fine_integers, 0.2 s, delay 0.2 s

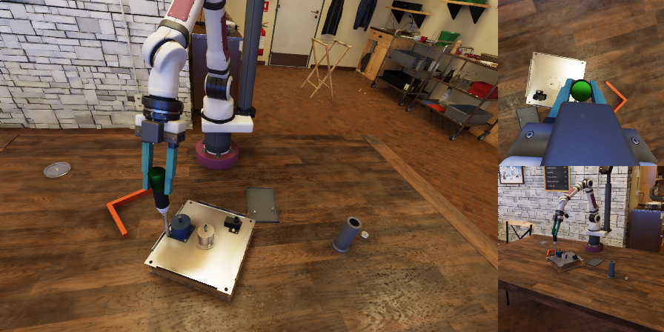R 397 -152 988, 33 -13 -94, -36 -93 1, 34. Camera 755 -66 1329, -75 20 -62, 17 98 11
39666,-15228,98793,29730,-5465,5422,3399

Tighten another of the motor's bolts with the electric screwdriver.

39655,-15150,98334,29820,-5502,5392,61
